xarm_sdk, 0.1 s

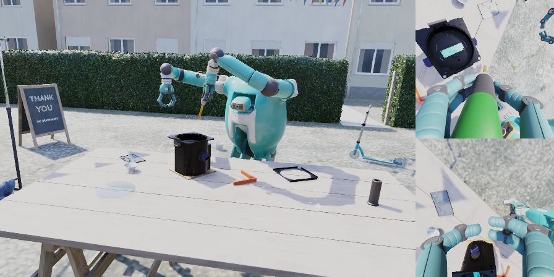R 396 -389 297, 0 0 -100, -97 23 0, 10, tips 0 -14 129, 12 13 131, -12 12 130. L 444 -35 402, -13 -39 -91, -58 -72 39, 26, tips 0 21 144, 12 -23 146, -12 -22 146. Base. Camera 1632 960 587, -75 -61 -26, -64 77 3
right.set_servo_cartesian([395.9, -389.3, 296.7, 179.9, -0.2, -103.3])
right.set_gripper_position(65)
right.move_thumb(0.0, -14.0, 129.2)
right.move_index(11.5, 13.3, 130.8)
right.move_middle(-11.5, 12.3, 130.2)
left.set_servo_cartesian([444.0, -34.6, 401.7, 156.9, -7.7, -35.6])
left.set_gripper_position(177)
left.move_thumb(0.0, 20.8, 144.0)
left.move_index(11.5, -22.9, 145.9)
left.move_middle(-11.5, -22.0, 145.9)
base.move(0.0, 0.0, 0.0)

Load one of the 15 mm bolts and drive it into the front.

right.set_servo_cartesian([396.2, -389.6, 296.9, 179.9, -0.2, -103.3])
right.set_gripper_position(66)
right.move_thumb(0.0, -13.9, 129.2)
right.move_index(11.5, 13.5, 130.4)
right.move_middle(-11.5, 12.6, 130.3)
left.set_servo_cartesian([444.1, -34.8, 403.1, 156.9, -7.6, -35.6])
left.set_gripper_position(76)
left.move_thumb(0.0, 0.7, 135.8)
left.move_index(11.5, -6.7, 140.5)
left.move_middle(-11.5, -6.8, 140.4)
base.move(33.3, -29.8, 0.0)
